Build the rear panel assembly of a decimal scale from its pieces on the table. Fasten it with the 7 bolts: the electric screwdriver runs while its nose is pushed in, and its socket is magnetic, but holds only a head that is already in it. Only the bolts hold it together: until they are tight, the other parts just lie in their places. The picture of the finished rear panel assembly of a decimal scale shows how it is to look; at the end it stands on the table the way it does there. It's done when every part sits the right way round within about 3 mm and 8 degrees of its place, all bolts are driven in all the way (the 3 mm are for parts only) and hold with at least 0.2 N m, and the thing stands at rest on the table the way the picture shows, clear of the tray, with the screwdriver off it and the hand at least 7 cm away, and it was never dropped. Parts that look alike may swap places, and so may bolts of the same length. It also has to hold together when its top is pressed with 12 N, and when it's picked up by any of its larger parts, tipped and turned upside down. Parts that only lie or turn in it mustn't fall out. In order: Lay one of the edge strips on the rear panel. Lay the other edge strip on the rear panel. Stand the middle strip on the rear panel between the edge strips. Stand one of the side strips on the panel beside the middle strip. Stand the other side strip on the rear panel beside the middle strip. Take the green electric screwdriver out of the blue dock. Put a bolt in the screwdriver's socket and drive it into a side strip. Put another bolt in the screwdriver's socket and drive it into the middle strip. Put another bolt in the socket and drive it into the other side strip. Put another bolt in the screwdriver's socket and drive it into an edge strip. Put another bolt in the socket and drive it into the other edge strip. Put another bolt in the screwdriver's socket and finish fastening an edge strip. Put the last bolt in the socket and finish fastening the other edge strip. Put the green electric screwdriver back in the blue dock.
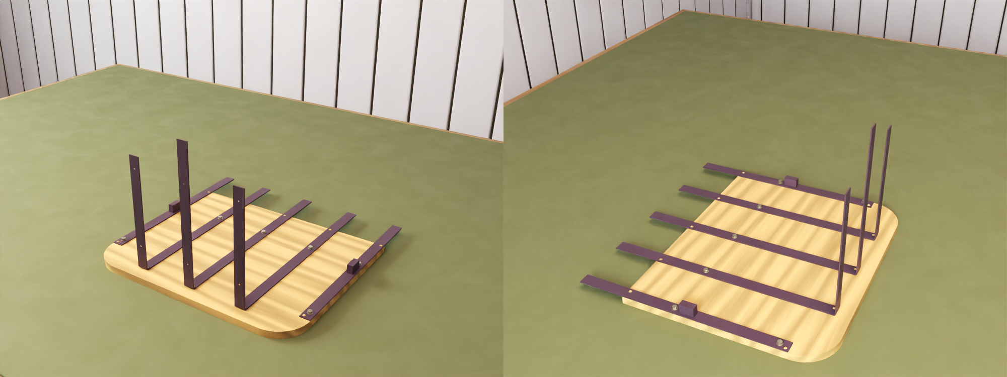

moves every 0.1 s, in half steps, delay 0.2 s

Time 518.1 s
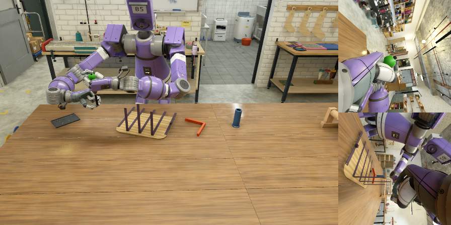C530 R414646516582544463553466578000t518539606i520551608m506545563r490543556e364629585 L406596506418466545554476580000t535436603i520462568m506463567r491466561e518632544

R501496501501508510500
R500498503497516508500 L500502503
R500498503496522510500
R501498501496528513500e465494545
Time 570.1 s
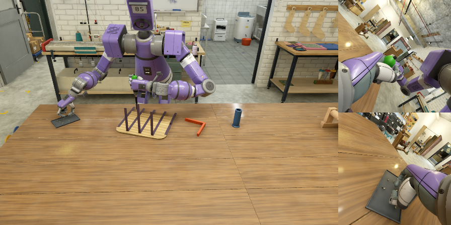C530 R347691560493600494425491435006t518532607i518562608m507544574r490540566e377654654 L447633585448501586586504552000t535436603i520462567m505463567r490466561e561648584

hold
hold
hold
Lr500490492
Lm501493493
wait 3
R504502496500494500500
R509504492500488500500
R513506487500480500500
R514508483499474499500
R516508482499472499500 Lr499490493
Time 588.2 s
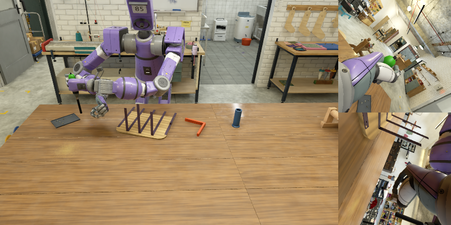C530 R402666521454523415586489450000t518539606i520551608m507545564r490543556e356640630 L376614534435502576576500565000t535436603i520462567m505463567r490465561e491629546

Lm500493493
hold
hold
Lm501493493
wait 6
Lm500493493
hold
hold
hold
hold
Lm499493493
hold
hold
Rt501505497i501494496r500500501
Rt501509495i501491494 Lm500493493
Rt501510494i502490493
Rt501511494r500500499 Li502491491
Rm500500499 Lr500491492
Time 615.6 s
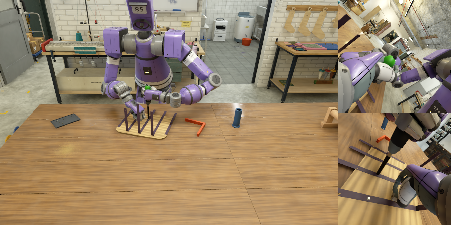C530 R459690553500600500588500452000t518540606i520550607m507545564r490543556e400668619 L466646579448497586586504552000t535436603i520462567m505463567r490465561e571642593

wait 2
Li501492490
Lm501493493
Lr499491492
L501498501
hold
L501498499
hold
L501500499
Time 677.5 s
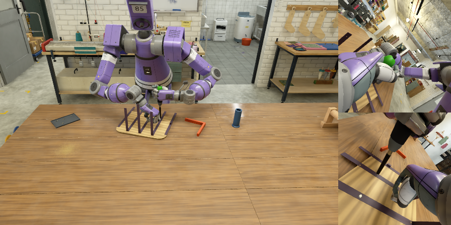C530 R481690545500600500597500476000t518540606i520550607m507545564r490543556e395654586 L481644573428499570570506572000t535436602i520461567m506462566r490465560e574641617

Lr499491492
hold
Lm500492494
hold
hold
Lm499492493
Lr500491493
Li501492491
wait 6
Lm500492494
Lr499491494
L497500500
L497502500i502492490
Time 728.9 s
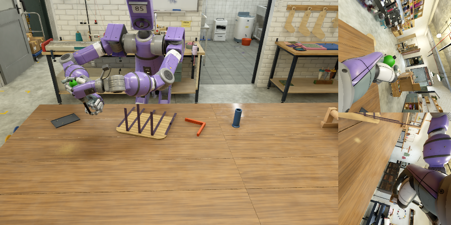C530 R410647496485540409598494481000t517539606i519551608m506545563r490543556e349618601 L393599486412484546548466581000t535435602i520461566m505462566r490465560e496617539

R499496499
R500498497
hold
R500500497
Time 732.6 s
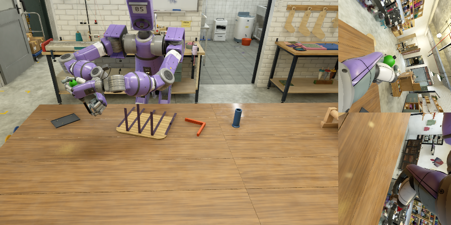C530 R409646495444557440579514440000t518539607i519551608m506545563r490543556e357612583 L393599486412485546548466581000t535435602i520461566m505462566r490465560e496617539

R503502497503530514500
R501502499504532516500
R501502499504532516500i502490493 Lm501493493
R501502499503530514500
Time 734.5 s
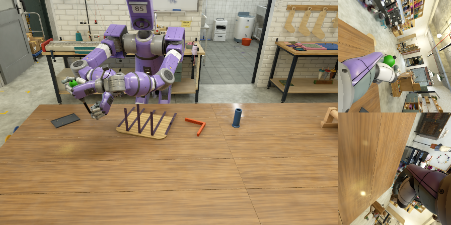C530 R409646496410540484530532410000t517539607i520551608m506545563r490543556e382615562 L393599486412484546548465581000t535435602i521461566m505462566r490465560e496617539

R501502501t501504497i499496497
R500504503
R501506504t501504498i500497498m500500501r500499501
R501506504m500500502 Li500492491m500492493
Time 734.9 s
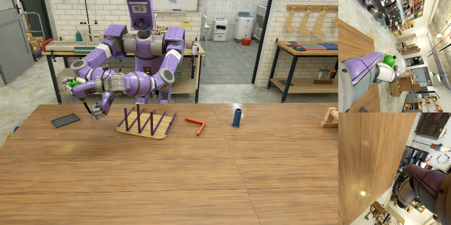C530 R409646496410540484530532410000t517538607i519551608m506545563r490543556e382615562 L393599486412484546548465581000t535435602i521461566m505462566r490465560e496616539

R501508504r500499502
R501516507m500499502
R500514506
R500508503r500500501 Lm501492493r500491493
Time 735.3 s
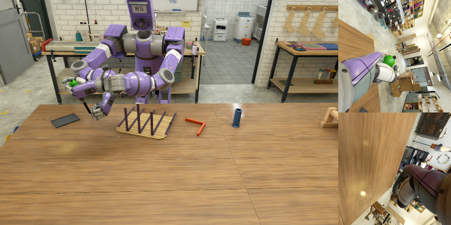C530 R409648497410540484530532410000t518539606i519550608m506545565r490542558e381616563 L393599486412485546548466581000t535435602i520461566m505462566r490465560e496616539

Rm500500501
Li501492491
Rr500500501
Rm500500501
hold
Lr499491493
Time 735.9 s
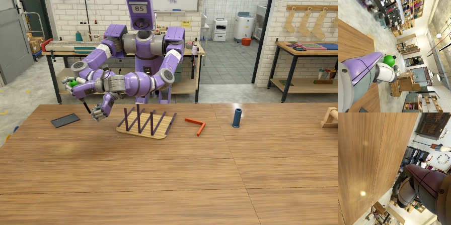C530 R409650498410540484530532410000t518540606i519551608m506544566r490542559e381617563 L393599486412484546548466581000t535435602i520461566m506462566r491465560e496617539

Lm499492493
Rt500502499
hold
hold
hold
hold
hold
hold
hold
hold
Li502492491
hold
Lm501492493r499491493
hold
Li501492491
hold
hold
hold
Li500492491m499492493
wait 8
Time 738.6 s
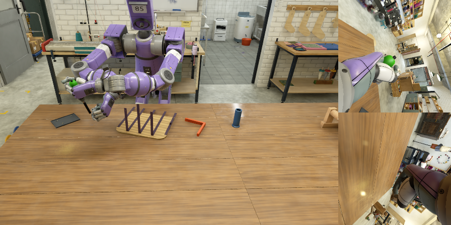C530 R409650497410540484530532410000t518539606i519550608m506544567r490542559e381617563 L393599486412484546548466581000t535435602i520461566m505462566r490465560e496617539

hold
Li501492491
hold
hold
Lm501492494
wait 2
R503502506500498497500t501504498i501497497 L501490501500500500500
R512512521503496494500i501496497m500501499r500500499 L506470503499502504500
R508526537503494489500m500501498r500500498 L518456516493506510500
R477542548506490480500 L533460543488512517500e538526502
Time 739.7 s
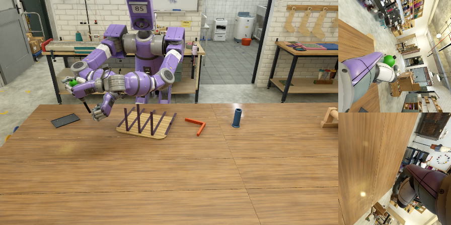C530 R409650498410541483531532411000t518540606i520550607m506544567r490542559e381617563 L393597487413484546549466581000t535435602i520461566m506462566r490465560e496616539

R444552551510486473500m500500498r500501498 L547470566485514522500m499493493
R426554552512484469500e398498593 L551482579484516527500
R423550550512484469500 L554492584485518525500
R428550553510484468500 L554504590485518522500
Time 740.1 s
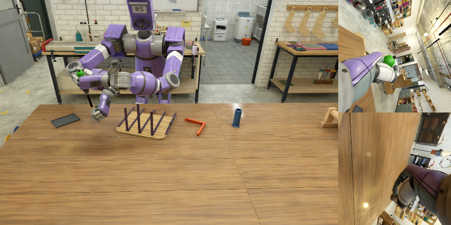C530 R403660508419555479543531415000t518540606i520550607m506545564r490543557e370621573 L401590497419477554558480579000t535435602i520461566m505462566r490465560e503622539

R443546553510484468500 L551512593486516517500
R464538552510484468500 L545522593488512511500i502492491e546558539
R486530549509486469500 L541532591491510506500
R506524550508488470500 L538542591493510498500
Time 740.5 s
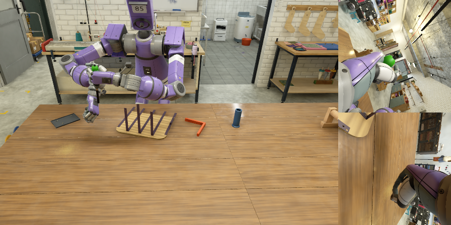C530 R391671519437574475560525424000t518540606i520550607m506544564r490543557e352618594 L412591516429472565568497573000t535435602i520461566m505462566r490465560e512636547

R522518548506488472500 L531546590494508494500e559532538
R535514550509486472500 L527552591494508491500
R542512552512484475500 L524554591493508490500r499491494
R546510547515482478500 L523552589492508491500i501492492
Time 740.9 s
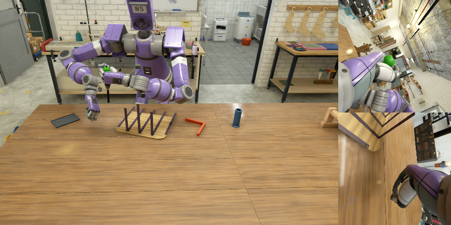C530 R394676530457587474572515432000t518540606i520550607m506544564r490543557e345614608 L420600536432476569572499570000t535435602i521461566m505462566r490465560e524646555

R550508549516480479500 L520554589492510494500
R553504549517478480500 L517554592490512496500m501492494
R556502549519474482500e500490494 L517552592487514496500i500492491e530520543
R559500546520474481500 L517552589486514497500
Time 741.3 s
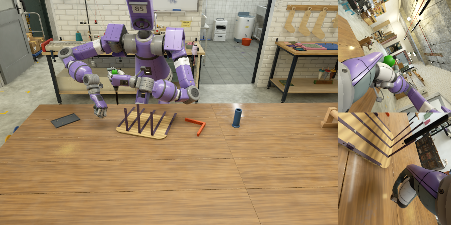C530 R405678541475595479582509444000t518540606i520550607m506544564r490543557e344612612 L425612555435483574576498565000t535435602i521461567m505462566r490465560e535651565

R559504543520474483500 L517554587487514498500
R557512542519474485500 L513560585487514498500e522516546
R550520538517476486500 L511566578487512498500
R542532532516480488500 L510572565490510498500m499493493
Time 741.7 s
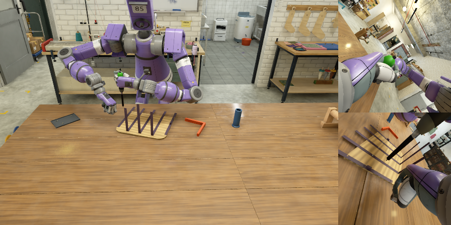C530 R418679551491599489592505462000t518540606i520550607m506544564r490543557e344612610 L429624575443491581582503558000t535435602i520461567m506462566r490465560e541656575

R532540525513484490500 L509570550493508498500r499491493
R520542514509490494500 L507560527494506497500
R508534506 L504542510i501492491
R503518503 L500522503
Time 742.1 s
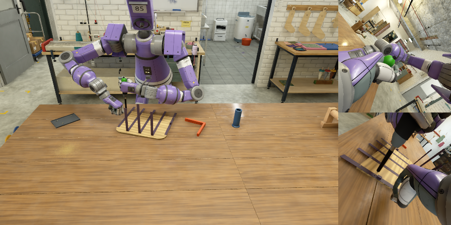C530 R426686558499600499597500475000t518540606i520550607m506544564r490543557e347616606 L431639588448496585585505552000t535435602i520461566m505462566r490465560e544659586

hold
hold
L501498499
hold
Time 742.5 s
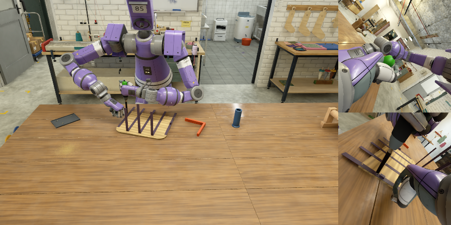C530 R427690558500600500597500476000t518540606i520550607m506544564r490543557e348619605 L431643589449497586586505551000t535435602i520461566m505462566r490465560e544660589

hold
Lm501492493
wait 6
Li502492491r500491493
Lm499492494
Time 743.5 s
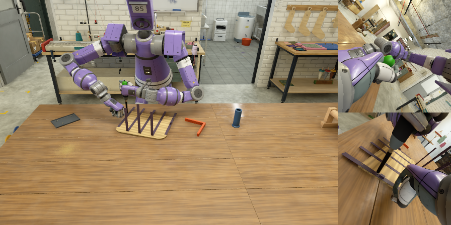C530 R427690558500600500597500476000t518540606i520550607m506544564r490543557e348619605 L431643589449497586586505551000t535435602i520461566m506462566r490465560e544660588

hold
Li501492491
Lr499491493
hold
hold
Lm500493493
hold
Li500492491
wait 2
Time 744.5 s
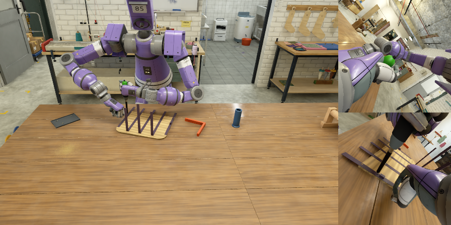C530 R427690558500600500597500476000t518540606i520550607m506544564r490543557e348619605 L431643589449497586586505551000t535435602i520461566m505462566r491465560e544660588

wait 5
Li501492491
Lr498491494
hold
hold
hold
L500500500
L500502500r500491493
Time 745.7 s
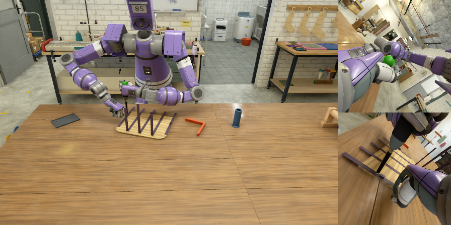C530 R427690558500600500597500476000t518540606i520550607m506544564r490543557e348619605 L431643589449497586586505551000t535435602i520461566m505462566r490465560e544660588

L501504499m501492494
L500506497
L500506497
hold
hold
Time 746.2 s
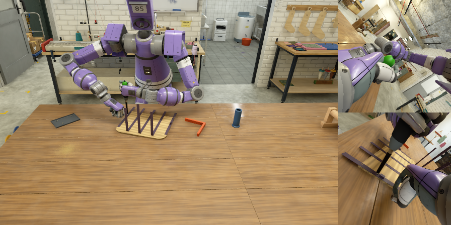C530 R427690558500600499597500476000t518540606i520550607m506544564r490543557e348619605 L431644588449497586586505551000t535435602i520461566m506462566r490465560e544660589

hold
Lm499493493
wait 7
Li502492491
hold
hold
hold
hold
Li501492490
Lm501492494
hold
Li500492491
hold
hold
hold
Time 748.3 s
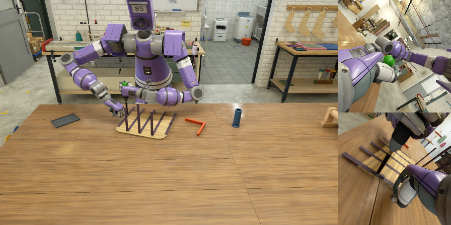C530 R427690558500600500597500476000t518540606i520550607m506544564r490543557e348619605 L431644588449497586586505551000t535435602i520461566m506462566r490465560e544660589

Lm499492494
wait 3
Li501492491
hold
Lm500493493
hold
L501500499
L501502499
L500504500
L500504500499500501500
L500504500
L500504500
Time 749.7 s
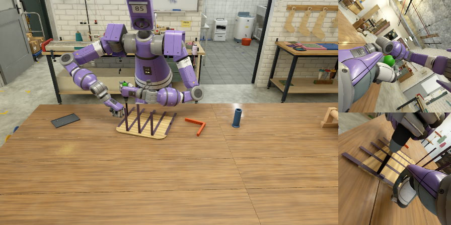C530 R427690558500600500597500476000t518540606i520550607m506544564r490543557e348619605 L431645588449497586586505552000t535435602i520461566m505462566r490465560e544660589

hold
L499504499
hold
L500500500
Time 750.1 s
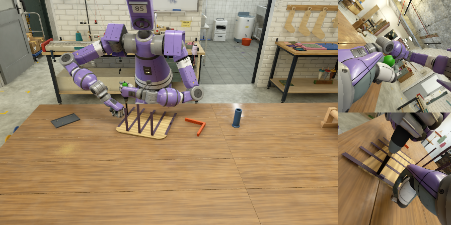C530 R427690558500600499597500476000t518540606i520550607m506544564r490543557e348619605 L431646588449497586586506552000t535435602i520461566m505462566r490465560e544660590

Lr498491494
hold
hold
hold
